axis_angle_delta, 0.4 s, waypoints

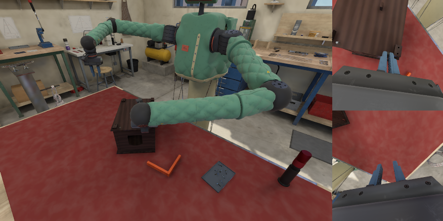R 676 -436 1042, 0 1 -100, 71 -71 -1, 30. L 770 166 954, -44 -44 -79, -70 71 0, 6. Base. Camera 1141 603 1434, -63 -53 -56, -65 76 1

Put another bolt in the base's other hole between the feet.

right position: 0.0 0.0 0.0; rotation: 0.48 0.88 -0.01 0.1
left position: 0.0 0.0 -0.2; gripper: 0.0
